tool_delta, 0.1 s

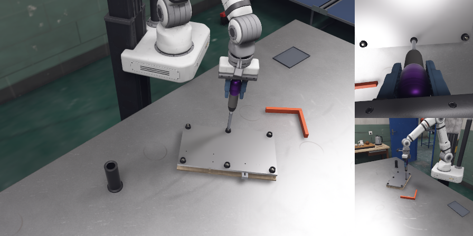R 178 690 799, 0 100 0, -99 0 11, 34. Base. Camera 1651, 0 71 71, 100 0 0

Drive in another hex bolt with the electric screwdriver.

R500500497500500500466 B500500500
